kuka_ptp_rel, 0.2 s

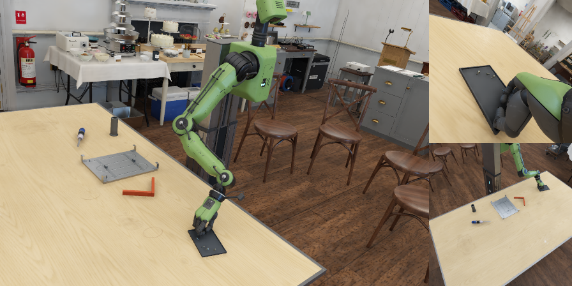R joints -18 42 88 -73 100, 298 -537 760, 0 -6 -100, 3 -100 6, 3, tips 17 34 106, 19 60 108, 7 43 74, -10 40 66. Torso joints 772. Base. Camera 959 -1515 1657, -52 75 -40, 77 62 15

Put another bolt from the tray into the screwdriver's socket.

PTP_REL {A1 -0.08, A2 0.04, A3 -0.25, A4 0.64, A5 0.30}
GRIP(3.5)
